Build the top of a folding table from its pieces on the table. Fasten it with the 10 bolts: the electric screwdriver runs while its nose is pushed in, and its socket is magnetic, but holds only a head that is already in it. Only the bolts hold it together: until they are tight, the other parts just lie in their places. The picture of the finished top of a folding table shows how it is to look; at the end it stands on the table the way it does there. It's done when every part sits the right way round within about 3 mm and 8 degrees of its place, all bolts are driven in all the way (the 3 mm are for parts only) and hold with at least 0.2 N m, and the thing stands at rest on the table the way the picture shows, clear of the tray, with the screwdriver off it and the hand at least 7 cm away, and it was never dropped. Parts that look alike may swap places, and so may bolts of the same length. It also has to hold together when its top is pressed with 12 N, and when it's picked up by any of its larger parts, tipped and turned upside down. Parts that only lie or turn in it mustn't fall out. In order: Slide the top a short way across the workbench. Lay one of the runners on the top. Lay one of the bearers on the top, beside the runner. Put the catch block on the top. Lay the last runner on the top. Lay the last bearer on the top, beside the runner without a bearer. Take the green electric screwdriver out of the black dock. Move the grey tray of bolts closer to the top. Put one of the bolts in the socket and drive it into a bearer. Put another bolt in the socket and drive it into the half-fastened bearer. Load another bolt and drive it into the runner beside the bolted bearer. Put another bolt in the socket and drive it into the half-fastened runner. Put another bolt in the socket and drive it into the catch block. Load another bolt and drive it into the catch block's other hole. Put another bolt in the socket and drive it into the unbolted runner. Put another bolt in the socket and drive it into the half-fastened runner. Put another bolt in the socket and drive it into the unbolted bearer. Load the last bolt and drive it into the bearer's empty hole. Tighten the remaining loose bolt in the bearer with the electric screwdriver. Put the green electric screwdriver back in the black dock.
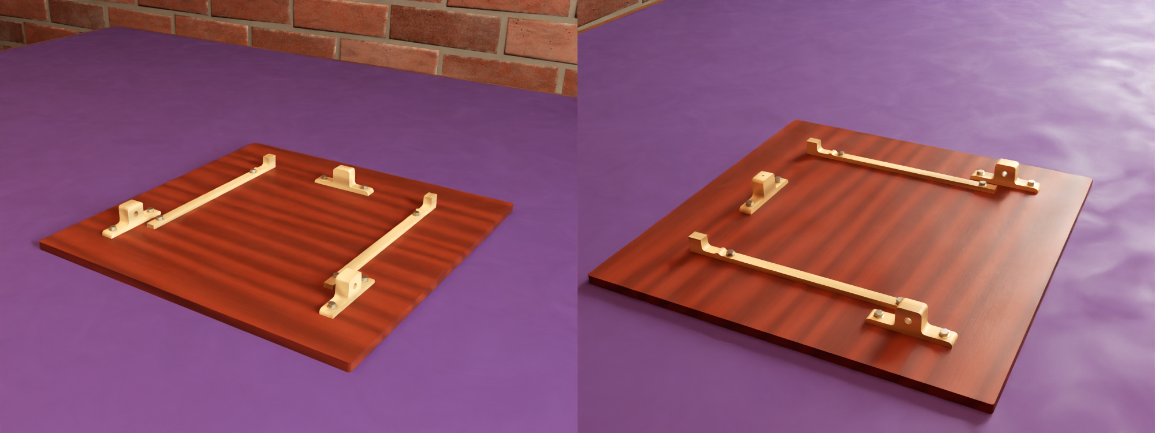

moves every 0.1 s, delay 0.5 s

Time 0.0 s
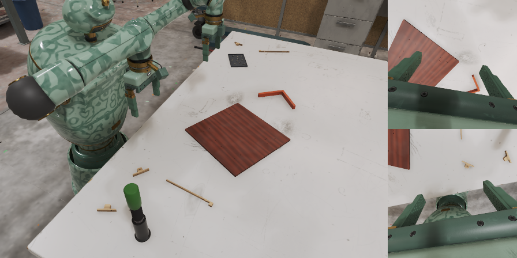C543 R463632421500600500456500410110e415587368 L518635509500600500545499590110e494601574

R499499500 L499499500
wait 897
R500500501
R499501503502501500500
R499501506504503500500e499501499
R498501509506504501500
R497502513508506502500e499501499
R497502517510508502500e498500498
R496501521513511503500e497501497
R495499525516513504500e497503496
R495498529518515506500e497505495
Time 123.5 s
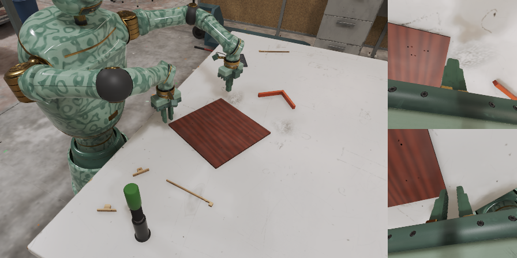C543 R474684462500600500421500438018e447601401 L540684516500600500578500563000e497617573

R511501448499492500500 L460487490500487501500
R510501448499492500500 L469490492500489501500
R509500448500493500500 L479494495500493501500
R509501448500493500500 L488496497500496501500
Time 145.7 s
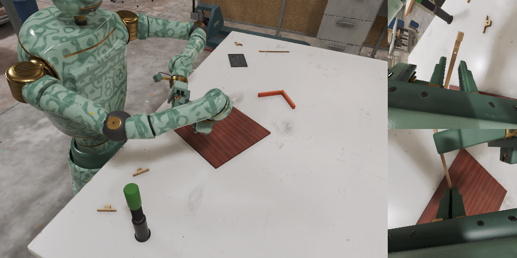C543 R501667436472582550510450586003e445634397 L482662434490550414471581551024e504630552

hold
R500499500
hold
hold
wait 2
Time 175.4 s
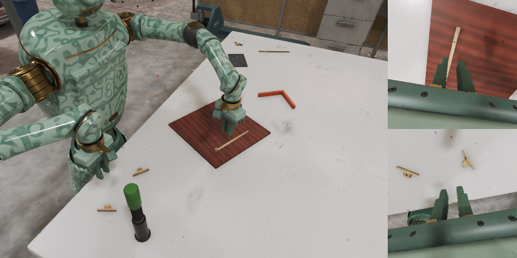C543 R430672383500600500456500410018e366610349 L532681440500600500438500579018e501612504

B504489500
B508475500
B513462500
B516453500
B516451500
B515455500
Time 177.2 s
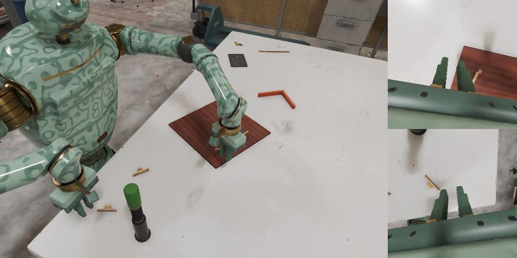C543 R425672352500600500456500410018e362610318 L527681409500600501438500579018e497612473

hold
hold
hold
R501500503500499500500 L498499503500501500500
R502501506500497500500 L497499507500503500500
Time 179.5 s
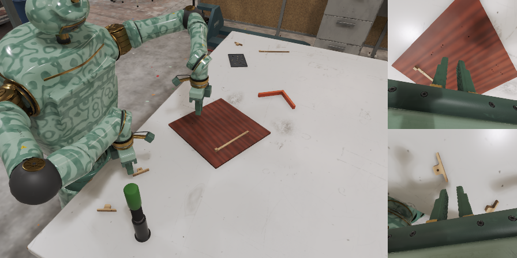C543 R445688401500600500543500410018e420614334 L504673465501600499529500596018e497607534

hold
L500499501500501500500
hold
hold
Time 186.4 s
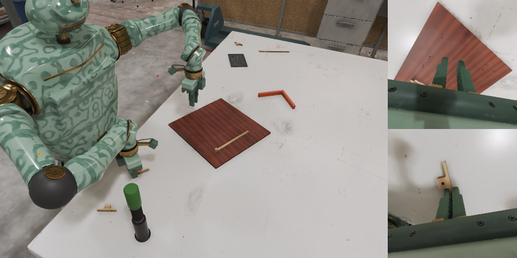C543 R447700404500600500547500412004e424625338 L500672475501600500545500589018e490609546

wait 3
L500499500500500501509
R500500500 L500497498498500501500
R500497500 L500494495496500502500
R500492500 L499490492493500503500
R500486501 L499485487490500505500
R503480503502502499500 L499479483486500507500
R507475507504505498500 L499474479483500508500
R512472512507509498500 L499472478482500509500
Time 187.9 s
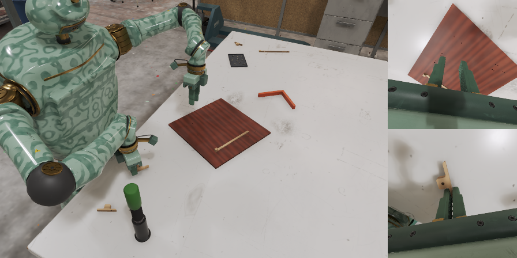C543 R447694404501600501546500411004e424621338 L500666469493599485544517588027e489609548

R534473530521522497500 L497478479484500508500
R533474531522522498500 L496486481488500506500
R533474530522521500500 L495495482491500504500
R533474529523520501500 L493504483494500503500e504501495
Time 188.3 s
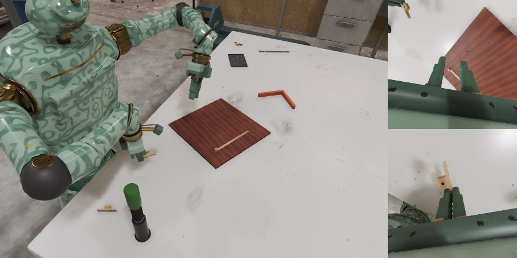C543 R455682411506599514529512405004e424615338 L499653459480589459540546580027e488610550

R531475527522518502500 L493509485
R526478523519515502500 L493510488
R521482519515512502500 L494509491
R514488513511508501500 L496507495
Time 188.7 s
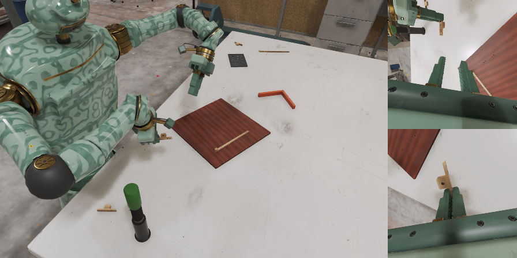C543 R469671424518591538499539408004e426617339 L498644450470575441533566567027e488612550

R508494508506505501500 L498504497
R503497503503502500500
R500498501
hold
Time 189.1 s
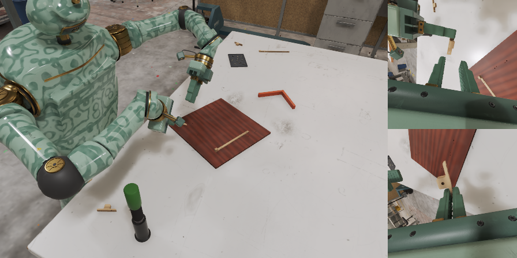C543 R482661435528577558475563427004e429621342 L496647443468571437531571563027e490612547

hold
hold
hold
hold
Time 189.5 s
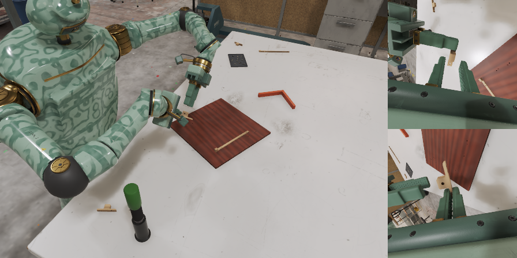C543 R486657439531571563468570436004e430623344 L495650442468571437532571563027e491613546

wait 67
L499500499
L499502498
L497504496500499500500
L495507492
L494510490
L495510491
L495508493
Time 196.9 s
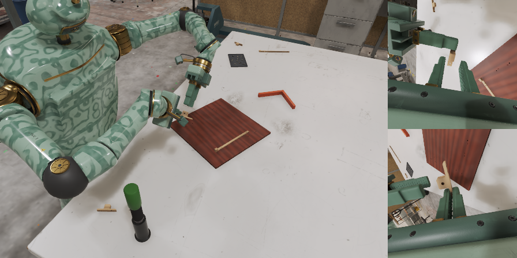C543 R486657439531571563469571437004e430623343 L495650442468571437532571563027e491613546

L496504496
L498502498
hold
hold
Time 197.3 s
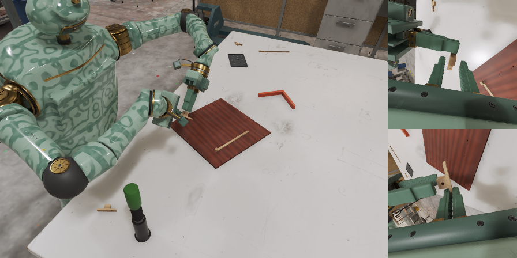C543 R486657439531571563469571437004e430623343 L493653438469571437531571564027e492614544

L499499500500500501473
hold
hold
L500500500
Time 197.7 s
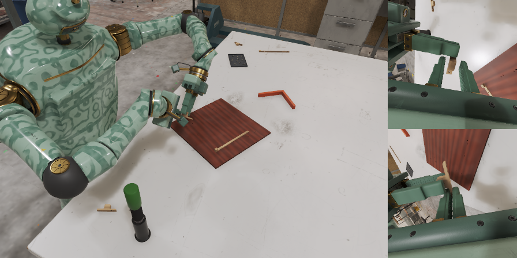C543 R486657439531571563469571437004e430623343 L492655437469571437531571564027e493615542

hold
hold
hold
hold
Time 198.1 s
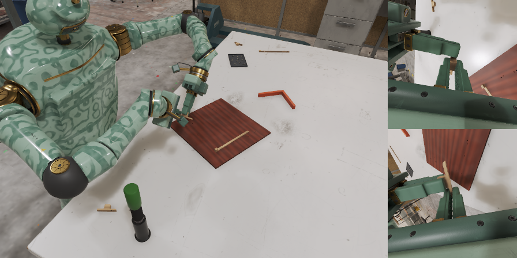C543 R486657439531571563469571437004e430623343 L492655436468571437530571564011e493615542

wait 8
R499499500500500500514
hold
hold
R500500500
hold
R499498499
R497495496
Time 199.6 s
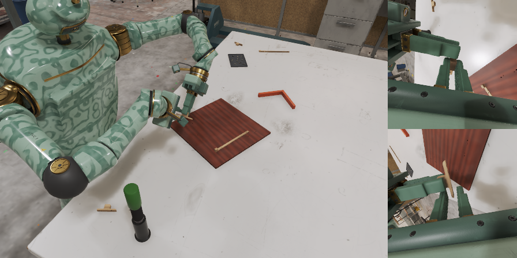C543 R486657439531571563469571437018e430623343 L492655436468571437530571564011e493615542

R495492492
R493490488499500500500
R490490481497500501500 L500498501
R486492475496500502500 L501497503
R482498468494500503500 L507498505502498500500
R479504463491500505500 L514501507505495501500
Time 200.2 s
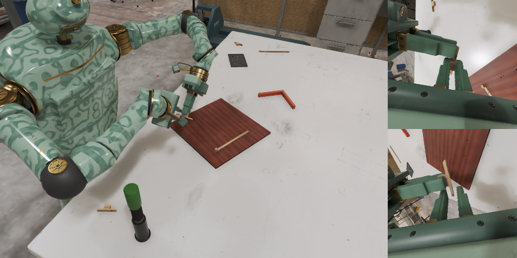C543 R486656437531571563469571437018e429623343 L492655436468571437530571564011e493615542

R476509457489500506500 L523505510510492503500
R474513454488500506500 L531510512513489504500
R474514453488500506500 L539515512517486504500
R474514453488500507500 L545518512519482504500
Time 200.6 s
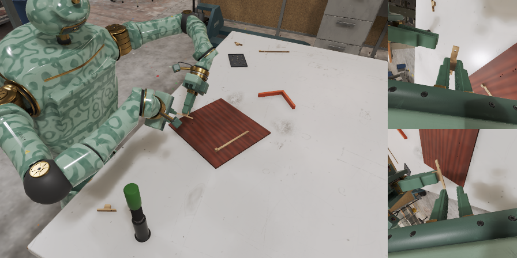C543 R481652428530574560467567434018e424619337 L493655437468571437530571564011e493615542

R474514452487500507500 L548521513520480503500
R474514453487499507500 L548521514520479502500
R474513453487500507500 L548521514520479501500
R473513453487500507500 L548521514519478500500e509491468
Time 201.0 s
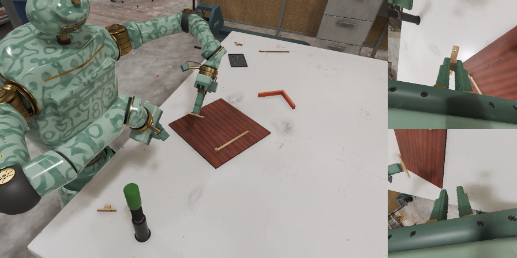C543 R471657410525584548463554424018e413614329 L504658442473578444518561577011e494613541

R473513452487500507500 L549522514519477498500
R472513453487500507500 L549521514518477497500
R474514454488500507500 L547522514517478496500
R477512457488500506500 L545522512515480496500
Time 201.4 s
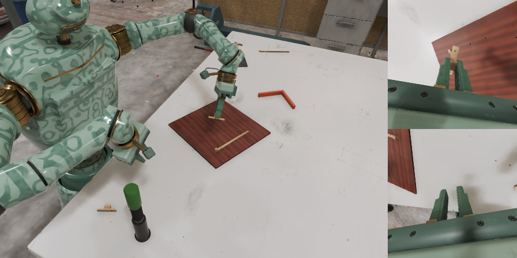C543 R460662390517593532459536416018e401612323 L524667447482591462490536593011e498610532

R479510463490500505500 L537523510512483495500
R482507470491500504500 L528524508509487495500
R488505480494500503500 L517522506506491496500
R493503488496500502500 L509519504503495498500
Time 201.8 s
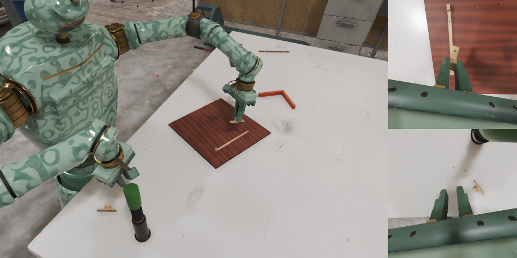C543 R449668370508599515456517412018e388610319 L545676453491598483459512591011e501608517

L504514502
L501509500
hold
hold
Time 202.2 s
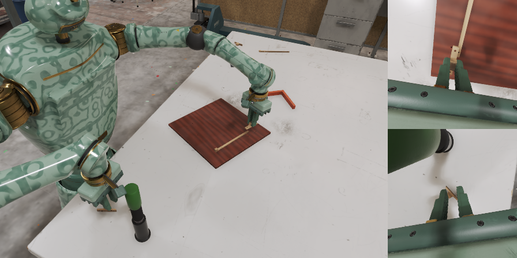C543 R441672356502600502456502410018e379611318 L559686457499600498440500580011e503614501

hold
hold
hold
hold
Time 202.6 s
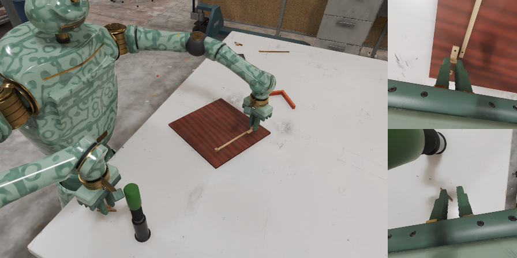C543 R440672354500600500456500410018e377611318 L560691457500600500438500578011e503618498

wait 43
L500500500
L500502500
L499504500
L499507500
L500508500
L500507500
L500506500
L500505500
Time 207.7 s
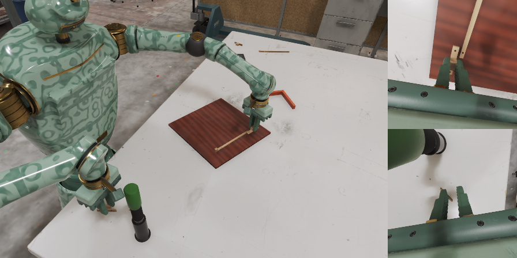C543 R440672354500600500455500410018e377611318 L561691457500600500438500578011e503619497

L500503500
L500502500
hold
hold
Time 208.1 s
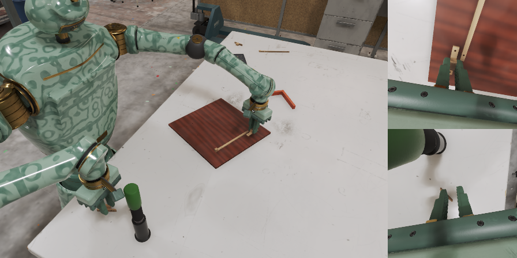C543 R440672354500600500455500410018e377611318 L561695457500600500438500578011e503621496

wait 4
L500501500500500500514
L500501500500500500511
L500500500
L500497500
R499499500 L499495501
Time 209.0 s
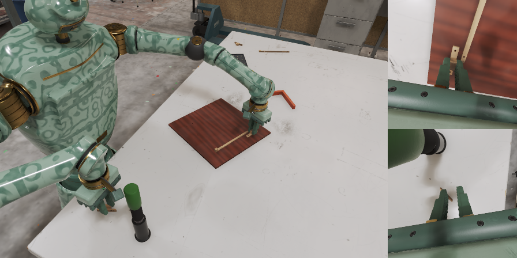C543 R440672354500600500455500410018e377611318 L560696457500600500438500578011e503622496

L499491501
L500487500
L500480500
L499474500e501482504
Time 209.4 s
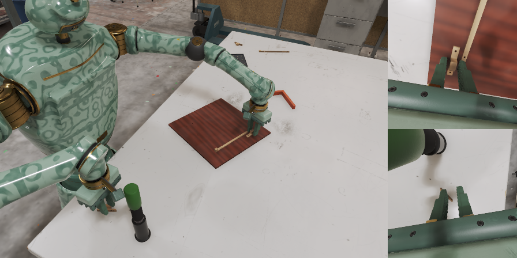C543 R440672354500600500455500410018e378611318 L561696457499600500438500579022e503622496

L499472500
L499475500
L500480501
L500485501
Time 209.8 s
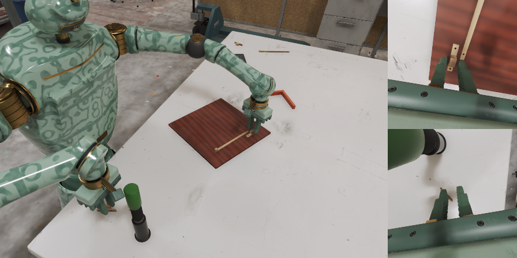C543 R440672354500600500455500410018e377611318 L561692457500600500438500579022e503620497

L499492500
L499497500
hold
hold
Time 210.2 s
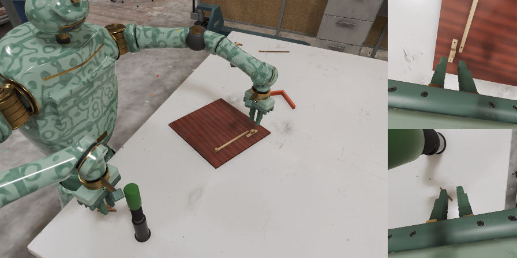C543 R440672354500600500455500410018e377612317 L561681457500600500438500578022e503613499

hold
hold
hold
hold
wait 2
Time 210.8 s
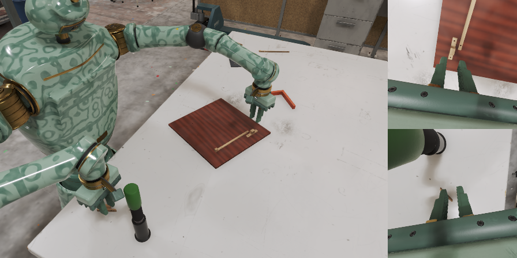C543 R440672354500600500455500410018e377612317 L561679457500600500438500578022e503611499

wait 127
R499500500499499500515 L498499501500501500500
R499500501499496500500 L494499502500503500500
R498501503497492501500 L486498505500507500500
R497502504495487501500 L476497507500512500500
R496504506493482502500 L466497510500518500500
R495505508491477502500 L457496513500523500500
R495505509490473503500 L451494514500526500500e491487543
R495505510489472505500 L448493515500527500500
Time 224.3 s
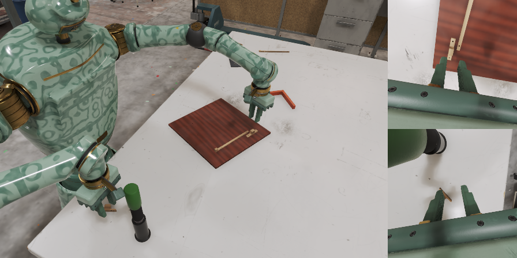C543 R440672354500600498459499409033e378612318 L559678458500600500441500580022e503611500

R495506510489472506500 L447494515500528501500
R495506510489472507500 L446495514500528501500
R494505510489473508500 L447495514500528501500
R494505509489474509500 L448494515501527501500
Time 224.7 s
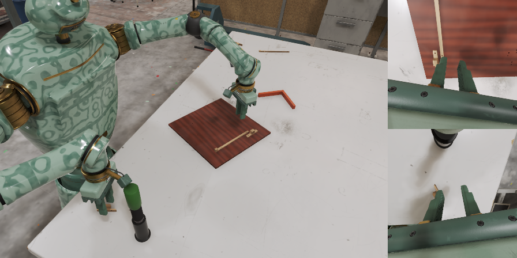C543 R438675357500599487487487402033e382612318 L544677462501600500465500594022e501606516

R495505509489474510500 L453495514501525501500
R495505510490474511500 L461496511501521501500
R495505510490474513500 L471497508500516501500
R495505510489475514500e534500518 L482497506500510501500
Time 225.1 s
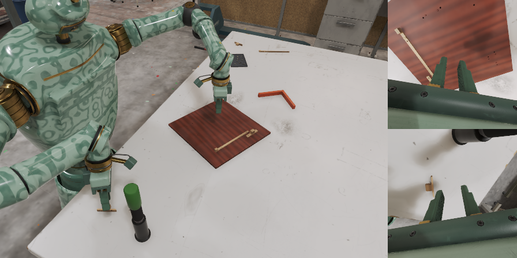C543 R436677361499596471530472409033e392612320 L522675468502600499505501600022e496603533

R495505510489475515500 L490498504500505501500
R495505510489477515500
R495506510490478516500 L498500500
R495506510490478517500
